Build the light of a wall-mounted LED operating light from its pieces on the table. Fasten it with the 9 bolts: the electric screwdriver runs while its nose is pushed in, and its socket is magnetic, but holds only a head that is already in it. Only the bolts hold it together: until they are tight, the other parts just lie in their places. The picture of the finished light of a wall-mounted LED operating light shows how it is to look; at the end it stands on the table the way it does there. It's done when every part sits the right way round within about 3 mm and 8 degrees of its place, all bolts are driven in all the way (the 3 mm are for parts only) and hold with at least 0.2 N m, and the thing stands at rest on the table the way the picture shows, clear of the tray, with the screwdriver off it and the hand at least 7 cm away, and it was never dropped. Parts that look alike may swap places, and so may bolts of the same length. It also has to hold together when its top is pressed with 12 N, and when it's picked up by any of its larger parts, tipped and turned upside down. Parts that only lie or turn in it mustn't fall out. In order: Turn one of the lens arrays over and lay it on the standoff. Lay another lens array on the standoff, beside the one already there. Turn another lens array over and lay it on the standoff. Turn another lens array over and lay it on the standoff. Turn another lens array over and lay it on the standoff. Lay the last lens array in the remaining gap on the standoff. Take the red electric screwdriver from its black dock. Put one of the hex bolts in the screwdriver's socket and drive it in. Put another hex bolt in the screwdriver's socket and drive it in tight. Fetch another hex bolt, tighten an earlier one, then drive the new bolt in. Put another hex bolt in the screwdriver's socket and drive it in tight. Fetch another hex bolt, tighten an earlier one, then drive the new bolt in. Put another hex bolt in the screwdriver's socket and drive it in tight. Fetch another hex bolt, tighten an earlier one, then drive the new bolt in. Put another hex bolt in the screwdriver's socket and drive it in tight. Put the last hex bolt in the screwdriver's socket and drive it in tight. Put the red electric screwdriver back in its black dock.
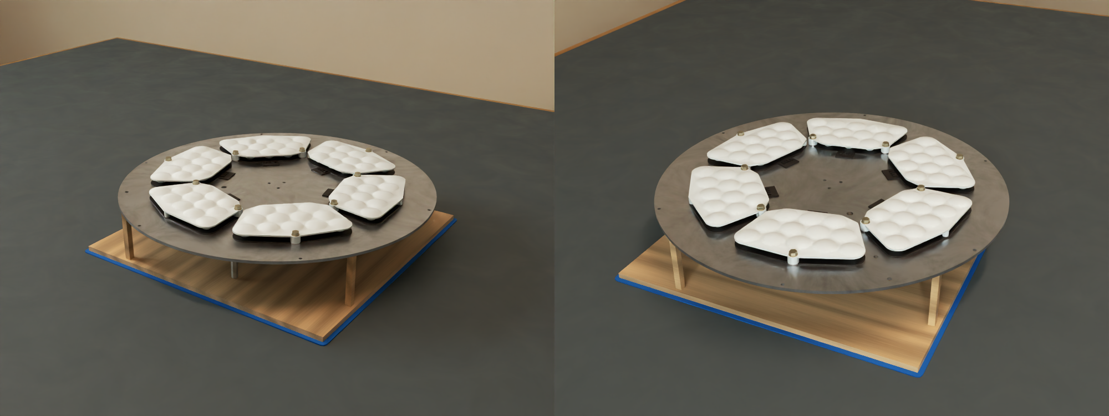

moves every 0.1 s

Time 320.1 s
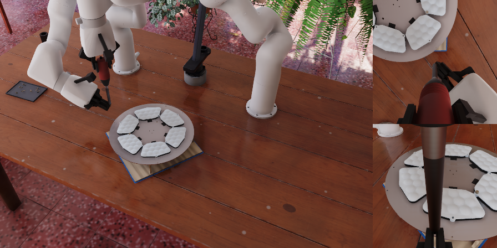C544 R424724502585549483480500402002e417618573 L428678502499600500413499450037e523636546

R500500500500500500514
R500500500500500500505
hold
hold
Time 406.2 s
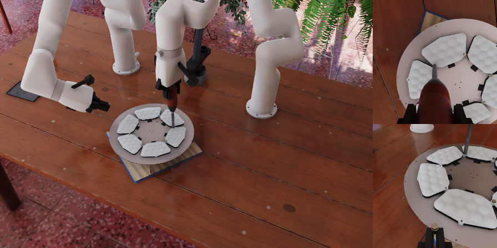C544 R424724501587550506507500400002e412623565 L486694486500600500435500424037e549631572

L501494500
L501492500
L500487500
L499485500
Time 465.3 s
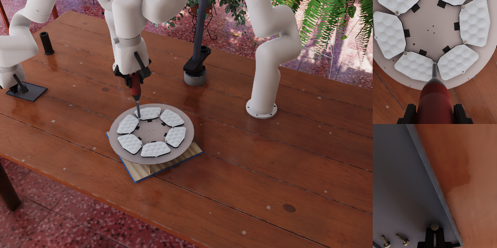C544 R312748556475594522434500425002e404626565 L454693498500600500417500444037e543625558

hold
hold
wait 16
R501500500 L500501500
R501492500 L500503500
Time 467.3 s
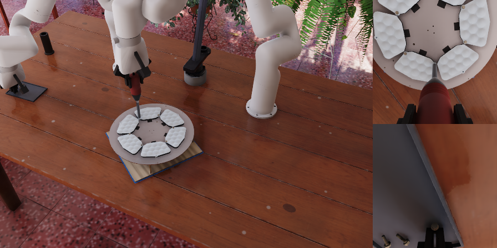C544 R312748556475594522434500425002e404626565 L454693498500600500417500444037e543626558

R505483498500499498500 L500504500
R516476491500497494500 L500505500
R531476483500495488500 L501506500
R541479479500494484500
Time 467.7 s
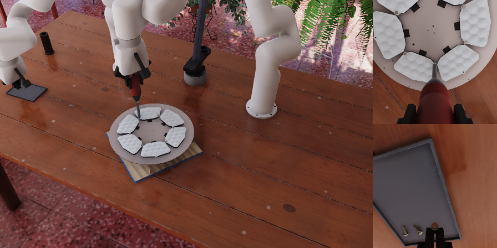C544 R321738552484597521438507422002e409620572 L454693498500600500417500444037e543626558

R545483478500493482500
R549488476499492481500
R548491475498492481500
R548493474497492480500 L500505501
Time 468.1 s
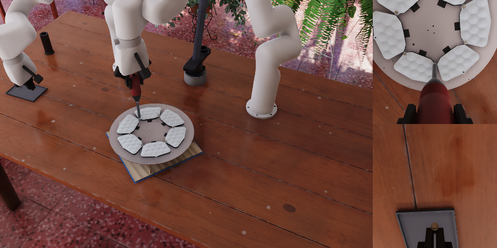C544 R339734543505598519449518416002e413617579 L454693498499600500417500444037e543626558

R548495474497492480500
R549495476496492481500 L500504500
R551495477495492481500
R549495477495492482500 L500504500
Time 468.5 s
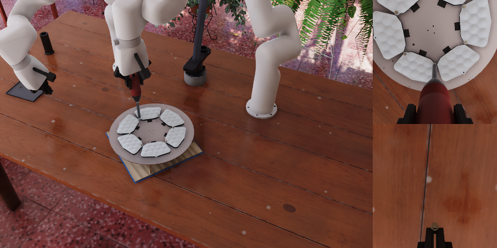C544 R362731532532594515468526409002e414616579 L454694498500600500417500444037e542626558

R549495476495493481500
R548495475494493481500
R550494475493493481500
R547494476492493482500 L500505501
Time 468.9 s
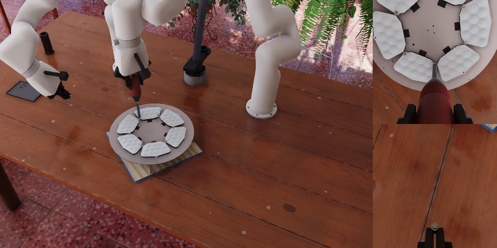C544 R381729523551585513483524405002e414617576 L454694498500600500417500444037e542626558

R547495477492494482500
R549495476492494481500
R549494474492495482500
R548495475491495482500
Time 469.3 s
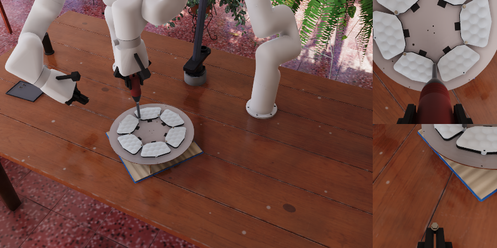C544 R404726512572569509498515401002e414619572 L454694498500600500417500444037e542626558

R547496476490495482500
R543497478491497483500
R537497480493498486500 L500505500
R527497484494498490500
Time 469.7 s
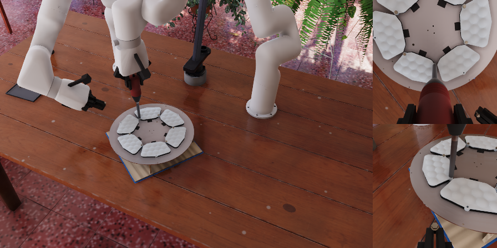C544 R421725503585552507506503400002e413622566 L454694498500600500417500444037e542626558

R517498490496499494500
R506499495498500497500
hold
R501500500
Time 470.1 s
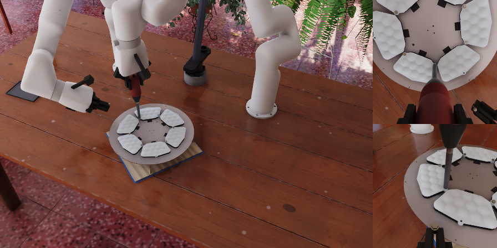C544 R424725501587549506507500400002e413623564 L454694498500600500417500444037e542626558

hold
L500504501
hold
L500505500
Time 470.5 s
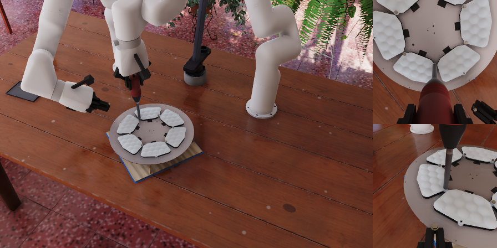C544 R424725501587549506507500400002e413623564 L454694498500600500417500444037e542626558

hold
hold
L501504501
hold
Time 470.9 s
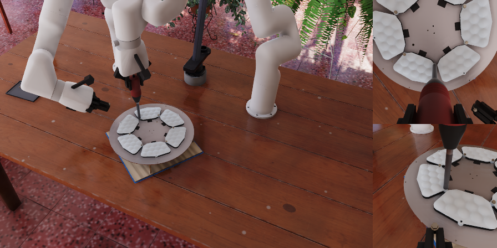C544 R424725501587549506507500400002e413623564 L454695498500600500417500444037e542626558

hold
hold
hold
hold
